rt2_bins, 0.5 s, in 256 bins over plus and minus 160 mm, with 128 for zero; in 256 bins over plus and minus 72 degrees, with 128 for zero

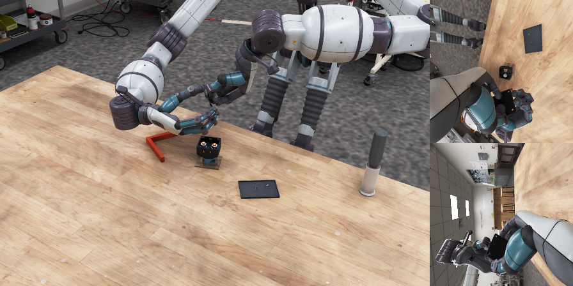R 759 40 1030, -65 62 45, 50 79 -37, 65, tips 22 15 153, 29 101 155, 6 102 154. L 747 47 1035, 59 -63 -50, 69 7 72, 6, tips 24 -39 134, 26 -77 136, 8 -54 93. Base. Camera 1772 676 1699, -71 -42 -56, -52 85 3

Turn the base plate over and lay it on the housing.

0 128 128 128 128 128 128 147 128 128 128 128 128 128 128 128 128 129 127 127 128 128 128 246 128 126 128 128 130 128 128 128 128 128 128 128
